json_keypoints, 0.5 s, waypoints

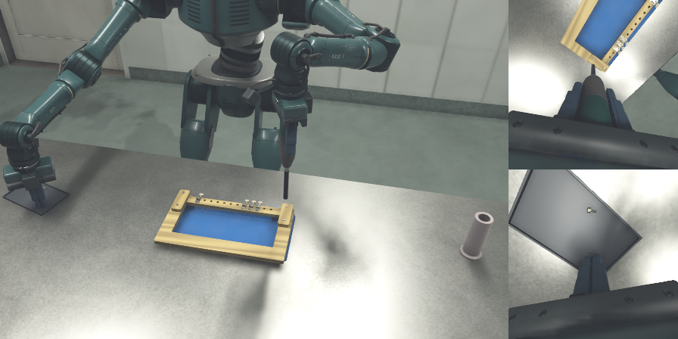R 578 -362 15, 0 0 -100, -59 81 0, 2. L 522 269 259, -1 1 -100, -92 -40 1, 35. Base. Camera 1361 393 832, -77 -18 -61, -23 97 0
{"right": {"points": [578.0, -362.2, 135.0, 584.4, -371.0, 15.0, 571.6, -353.4, 15.0]}, "left": {"points": [523.0, 268.5, 379.4, 496.3, 258.1, 259.6, 547.0, 280.4, 259.2]}, "base": [0.0, 0.0, 0.000]}

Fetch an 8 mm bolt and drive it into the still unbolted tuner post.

{"right": {"points": [576.9, -359.9, 155.5, 583.3, -367.3, 35.5, 571.2, -351.4, 35.5]}, "left": {"points": [523.0, 268.3, 380.6, 512.2, 264.8, 260.7, 531.1, 273.2, 260.6]}, "base": [0.0, 0.1, 0.000]}
